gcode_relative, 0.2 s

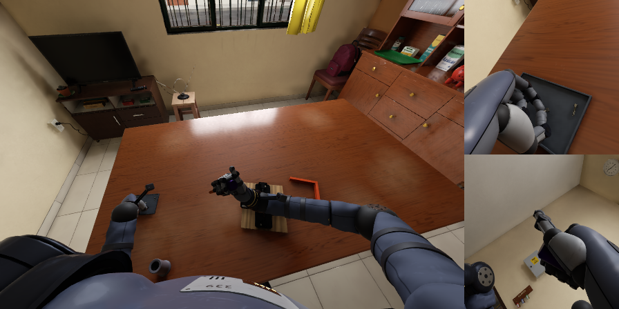R 303 86 308, -70 55 45, 70 45 55, 0, tips 64 97 78, 21 37 80, 5 35 75, -11 33 70, -28 40 72. L 330 447 14, 18 -7 -98, -41 -91 -1, 0, tips 18 -41 105, 19 -53 107, 7 -45 62, -10 -43 56, -22 -42 51. Base. Head 9 50. Camera 126 13 697, 63 10 -77, 16 -99 0

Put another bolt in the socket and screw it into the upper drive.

T2 G91 G1 X0.1 Y0.1 Z1.4
